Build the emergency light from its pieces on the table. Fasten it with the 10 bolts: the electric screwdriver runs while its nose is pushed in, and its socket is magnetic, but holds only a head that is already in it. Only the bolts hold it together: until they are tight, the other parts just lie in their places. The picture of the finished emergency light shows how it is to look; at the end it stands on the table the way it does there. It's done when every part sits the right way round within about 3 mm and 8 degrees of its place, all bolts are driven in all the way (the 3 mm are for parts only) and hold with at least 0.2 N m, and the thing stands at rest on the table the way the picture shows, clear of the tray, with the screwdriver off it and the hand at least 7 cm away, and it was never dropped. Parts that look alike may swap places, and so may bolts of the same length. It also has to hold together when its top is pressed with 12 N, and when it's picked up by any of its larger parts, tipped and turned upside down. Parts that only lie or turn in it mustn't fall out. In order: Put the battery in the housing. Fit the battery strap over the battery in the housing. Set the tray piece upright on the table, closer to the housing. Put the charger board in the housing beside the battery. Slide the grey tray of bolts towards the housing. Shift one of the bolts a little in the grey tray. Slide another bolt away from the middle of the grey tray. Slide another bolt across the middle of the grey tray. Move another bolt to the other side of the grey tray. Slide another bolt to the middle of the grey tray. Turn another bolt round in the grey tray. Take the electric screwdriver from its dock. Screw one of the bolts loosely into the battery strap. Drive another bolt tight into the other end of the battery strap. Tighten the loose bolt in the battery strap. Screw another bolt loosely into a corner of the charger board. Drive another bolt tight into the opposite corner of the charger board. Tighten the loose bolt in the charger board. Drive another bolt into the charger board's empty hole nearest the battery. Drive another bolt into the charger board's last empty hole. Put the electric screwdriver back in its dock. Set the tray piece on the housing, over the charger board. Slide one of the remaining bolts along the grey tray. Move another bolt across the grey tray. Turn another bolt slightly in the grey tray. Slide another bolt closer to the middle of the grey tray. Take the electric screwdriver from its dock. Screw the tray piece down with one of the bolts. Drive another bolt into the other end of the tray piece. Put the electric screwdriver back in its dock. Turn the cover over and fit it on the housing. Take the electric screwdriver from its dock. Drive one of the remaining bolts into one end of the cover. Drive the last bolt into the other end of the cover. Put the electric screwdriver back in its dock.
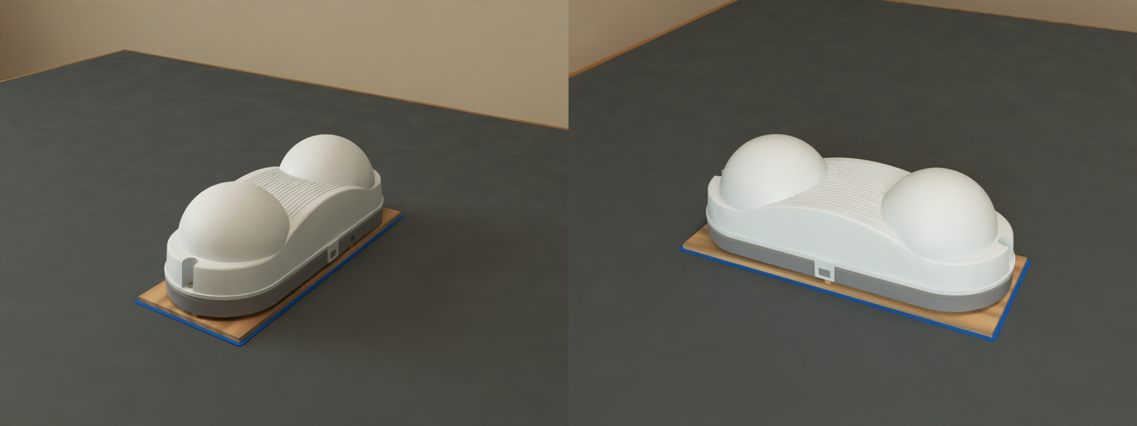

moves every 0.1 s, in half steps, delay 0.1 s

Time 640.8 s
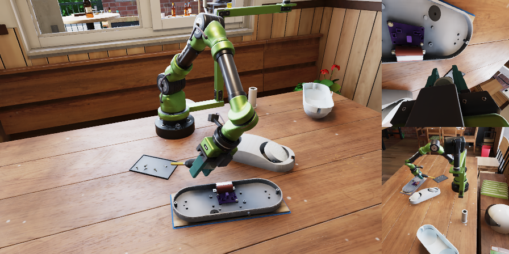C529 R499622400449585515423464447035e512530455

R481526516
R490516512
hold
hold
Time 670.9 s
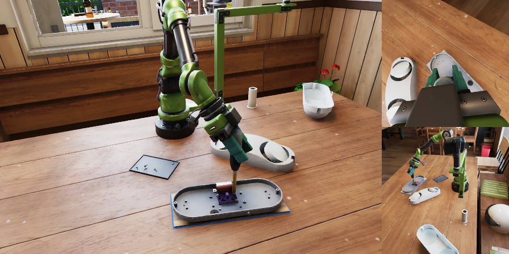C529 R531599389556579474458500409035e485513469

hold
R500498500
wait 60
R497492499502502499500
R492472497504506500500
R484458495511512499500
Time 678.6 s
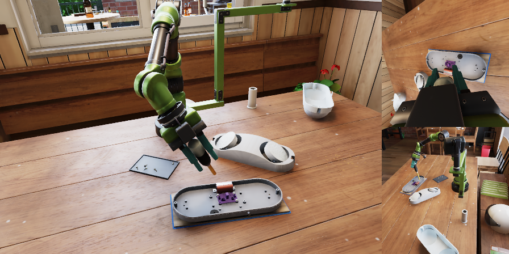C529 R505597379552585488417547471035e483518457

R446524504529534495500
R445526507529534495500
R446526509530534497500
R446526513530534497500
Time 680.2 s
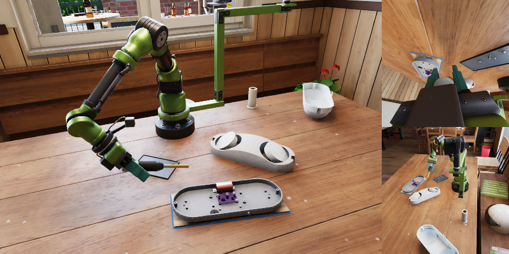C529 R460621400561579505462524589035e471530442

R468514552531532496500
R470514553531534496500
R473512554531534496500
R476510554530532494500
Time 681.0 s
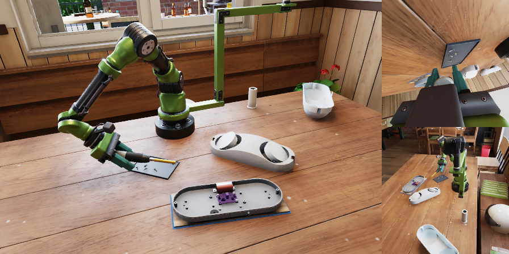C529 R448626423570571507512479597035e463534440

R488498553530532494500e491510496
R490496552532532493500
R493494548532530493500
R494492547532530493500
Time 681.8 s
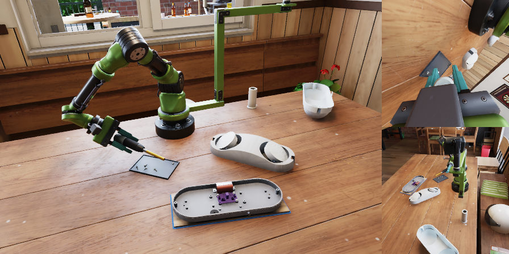C529 R445624445579561502548436560035e457537440

R502484535531530491500
R503484532531530491500
R502484530533530490500
R501484529532530488500
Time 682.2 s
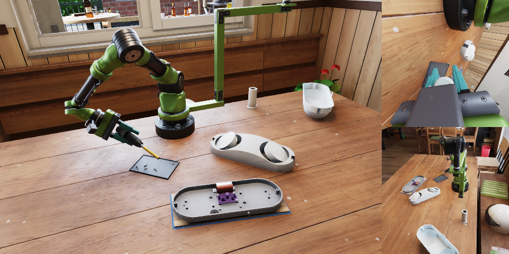C529 R445621453583556498554421530035e454537440

R499486525532528488500
R497494517532526488500
R499508507526522489500
R504522498517516494500
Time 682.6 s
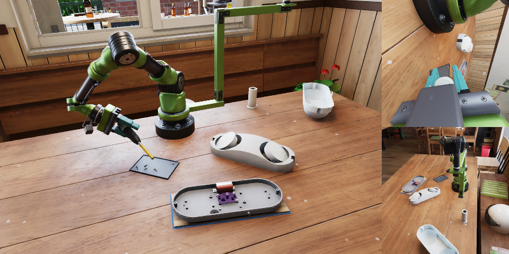C529 R445618458586550492550413497035e450540440

R507526492
R508520489
R505510493500500500500
hold
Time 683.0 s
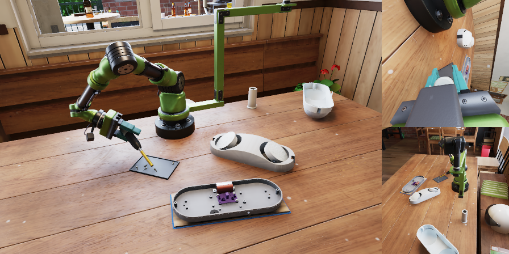C529 R446623457587548490547413486035e449545436

hold
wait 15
R500500500
R502504499497500499500
R504508496
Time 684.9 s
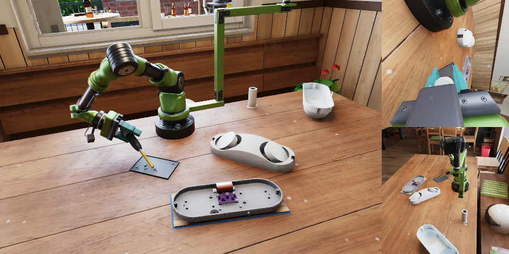C529 R446624456587548490547413486035e450546436

R506506495
R505500493
R505498493500502500500
R505498493
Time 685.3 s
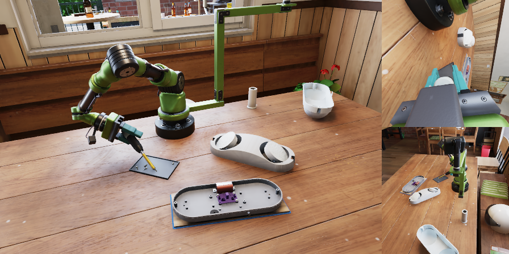C529 R448625455587548490546412487035e450547435

R509500491
R512500488
R512498488500502500500
R513498487
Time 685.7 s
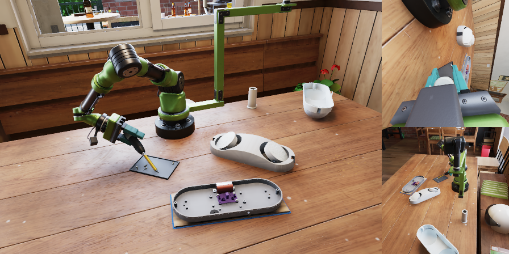C529 R450625453587548489546412486035e452546434

R513500487500502500500
R513500487
R504500480500492500500
R492498475500482500500
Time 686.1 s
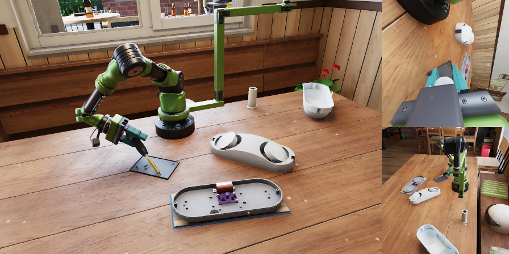C529 R453625450587548488546412486035e456546433

R488498472500476500500
R490500471500474500500
R496500478500482500500
R503498487
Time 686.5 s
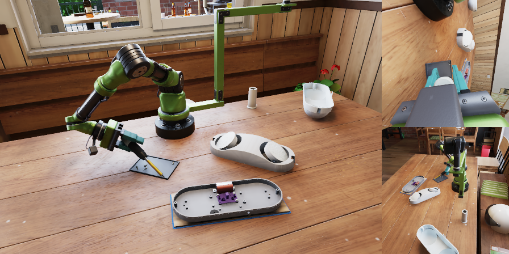C529 R451625444588548505548412494035e458546432

R507498492
R505500493498500501500e511504495
R500500491496492502500
R494502487494486505500
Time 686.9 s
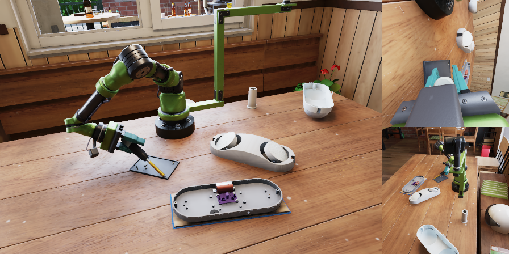C529 R452625442588548507548412496035e460547432

R493502490487486509500
R497504495479488512500
R500506496475488517500
R497506495471486519500
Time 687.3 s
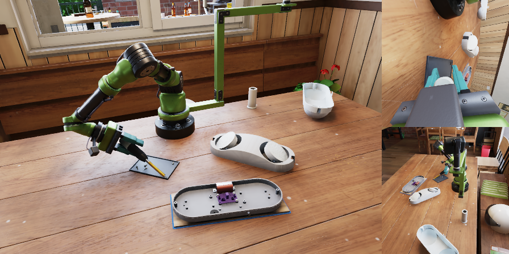C529 R450625441582556511555417511035e463546431

R497506495471484519500
R497506495470484520500
R497506495469484518500
R496506493469484518500
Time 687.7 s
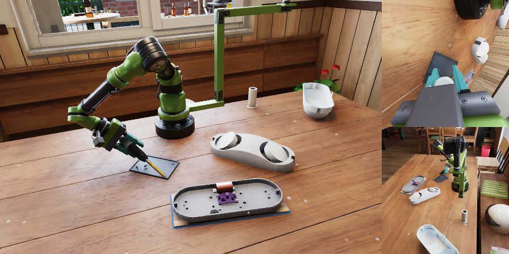C529 R449627440571570507564431534035e471542432

R496504493470484520500
R498504492470486517500
R497502495481492512500e518494505
hold
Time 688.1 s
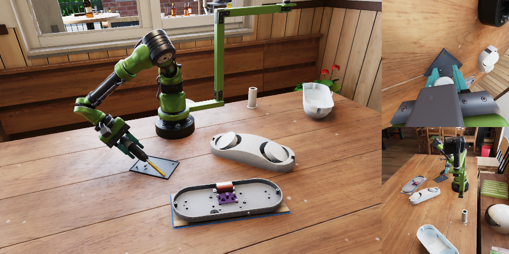C529 R448628439562579500567448553035e476538435

R499500498498500501500
hold
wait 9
R500496500
R500492500
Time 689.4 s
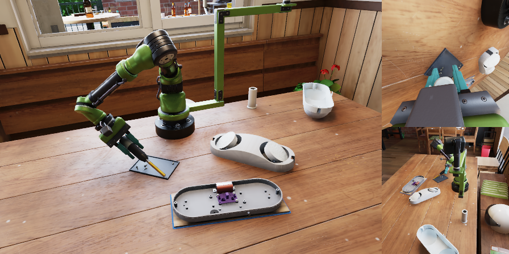C529 R448628439560580498567451556035e478538435

R491488504
R479484512
R474486515
R474492515
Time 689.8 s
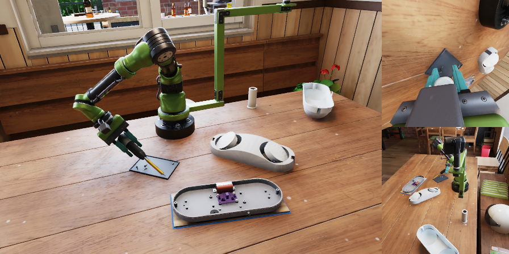C529 R446626440560580498567451555035e476537436

R481496512
hold
hold
hold
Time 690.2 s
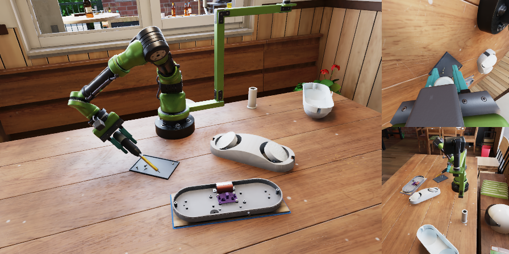C529 R442625443560580498567451555035e472536437

hold
hold
hold
hold
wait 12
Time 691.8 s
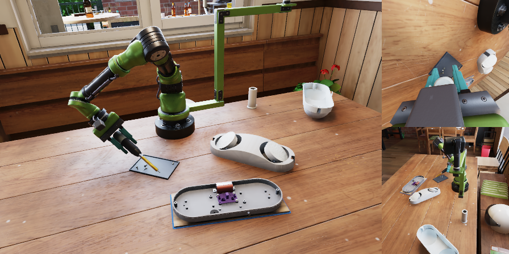C529 R442625443560580498567451555035e472536436

hold
hold
hold
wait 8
R499498498
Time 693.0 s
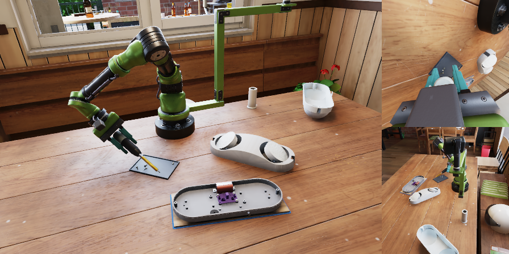C529 R442625443560580498567451555035e472536436

R498486492495494498500
R497472481490484498500
R496474469486474498500
R494486456479466499500
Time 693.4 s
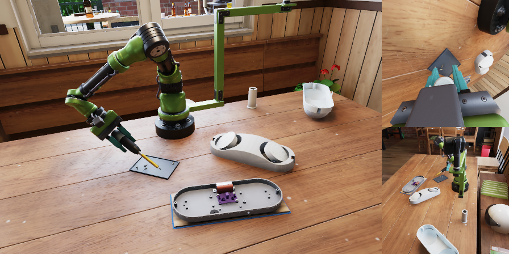C529 R442621440561580499562453563035e472534438

R494496452477462498500
R497500448475460499500
R498502447474460497500
R502502445474462497500
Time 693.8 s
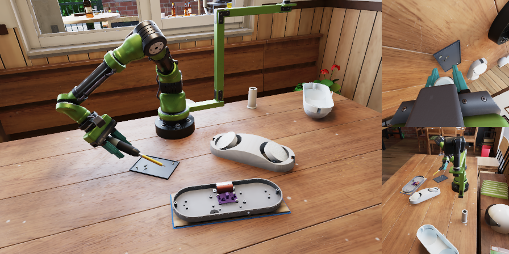C529 R441620429561579504539466586035e470533440

R506500445475464499500
R510500444475462499500
R512498443474462497500
R514498444476462496500e500510491
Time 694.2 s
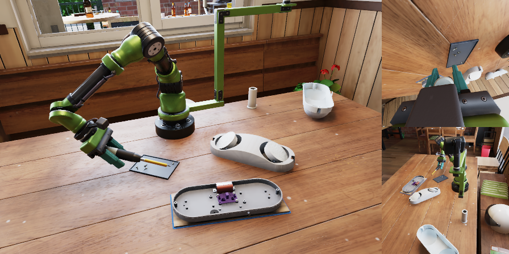C529 R442621418561579506514481597035e468534439

R519496444474462497500
R523494444474464497500
R526490445474464497500
R529490446474464497500
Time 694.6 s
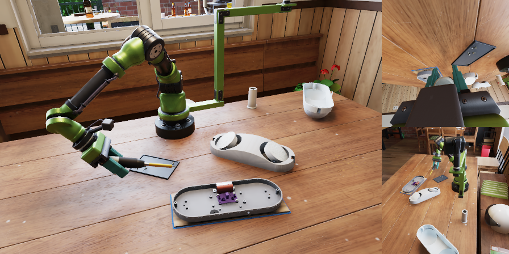C529 R447620404560580509482503598035e468536438

R531490446474464497500
R533488446474462497500
R535486449472462498500
R538484450471464496500
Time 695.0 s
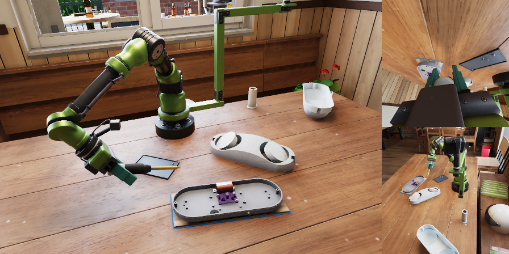C529 R454618392558581510454522586035e469537437

R541482453473464495500
R543482456474464497500
R545480460474464497500
R546478462472464498500
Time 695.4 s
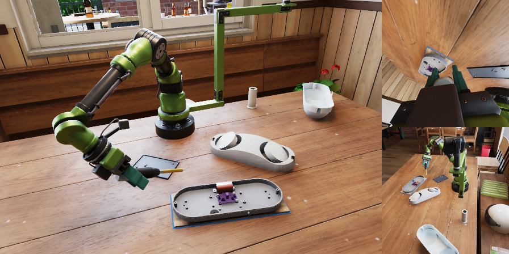C529 R462615383557582510436537567035e470537436

R549476464472464498500
R551474468471464496500e519498502
R550472471471466496500
R550470475472466498500
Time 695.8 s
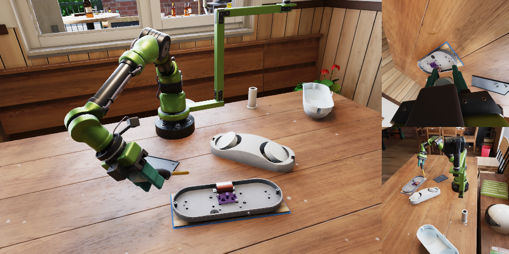C529 R474609374556583507420551533035e473536437

R552470479472464498500
R552472483474464497500
R552470488474466497500
R551470490472466498500
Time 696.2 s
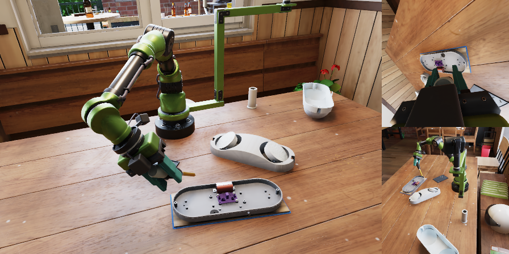C529 R486603370555583505417555499035e476534438

R551470495470464499500
R549470500470464499500
R546472504472466498500
R546474506472466498500
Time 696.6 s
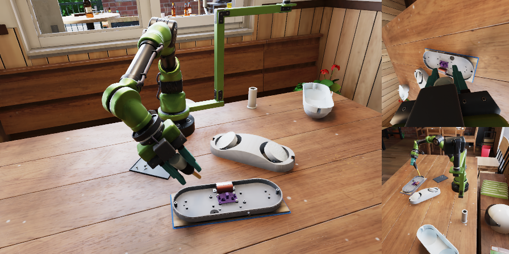C529 R497596369555583501422552464035e479530442

R545476509470466499500
R542478513470466499500
R541480515471466501500
R538482519471466501500
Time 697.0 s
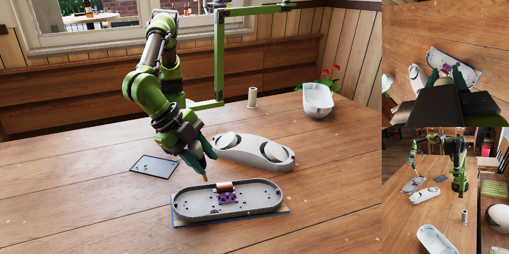C529 R507592371556583496436540434035e481525448

R535486521470466499500
R533488522470466499500
R530492525469468500500
R529498528469468500500
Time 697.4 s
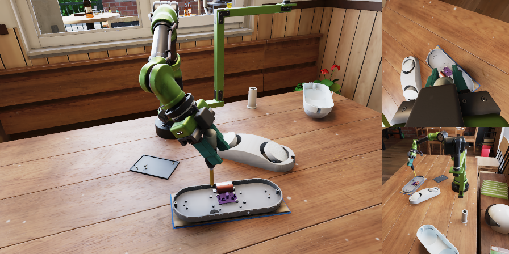C529 R515589376558581492456522413035e482520454

R529510526471470501500
R524522522474474502500
R516530514483482502500
R505532506494492501500
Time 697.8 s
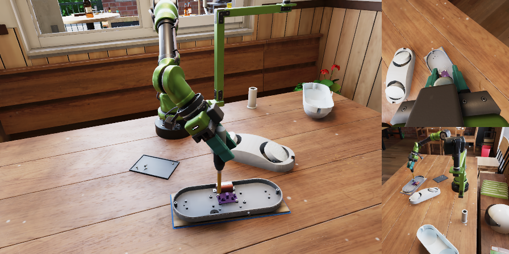C529 R521592381560579487476501403035e481516460

R498524501
hold
R500500500
hold
hold
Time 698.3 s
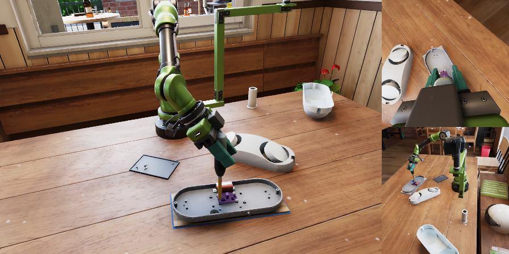C529 R521596382560579487478500402035e481517459

hold
hold
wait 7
R499502498
R499504498
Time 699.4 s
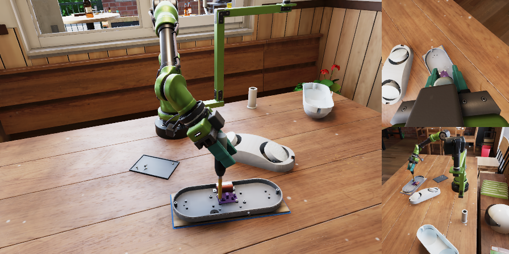C529 R521597382560579487478500402035e481517459

R499504498
R500502500
R500504500
R501504502
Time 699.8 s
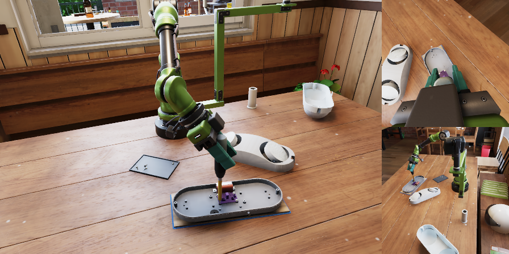C529 R521598381560579487478500402035e481517459

hold
hold
R500502500500500500500
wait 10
R500506500
R501508502
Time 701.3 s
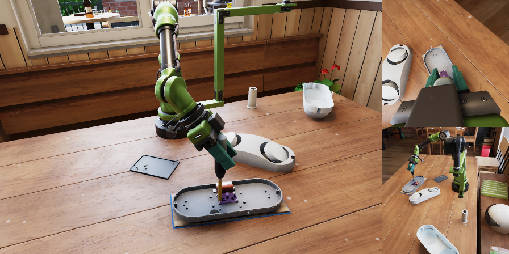C529 R521598381560579486478500402035e481517459

R501510502
R500510500
hold
hold
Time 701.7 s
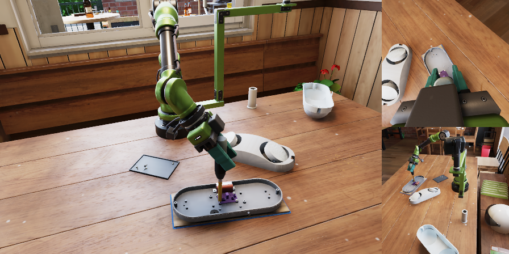C529 R521599382560579487478500402035e481517458

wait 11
R500504500
R500506500
R500510500
R500512500
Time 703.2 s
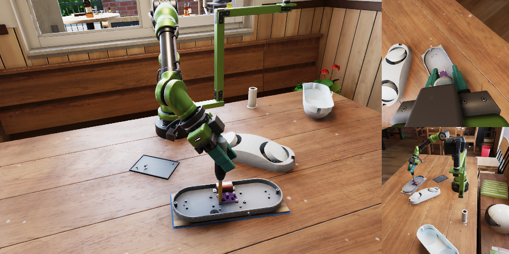C529 R521600381560579487478500403035e481518458

R500512500
hold
R500510500
hold
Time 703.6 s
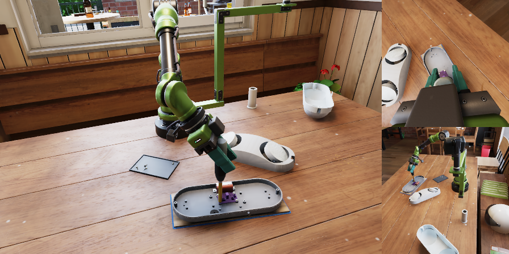C529 R521600381560579487478500403035e481518458

hold
hold
hold
hold
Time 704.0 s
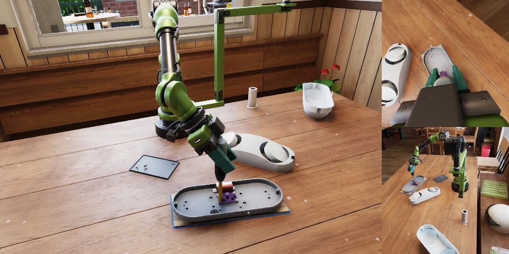C529 R521600381560579487478500403035e481518457

hold
R500510500
hold
hold
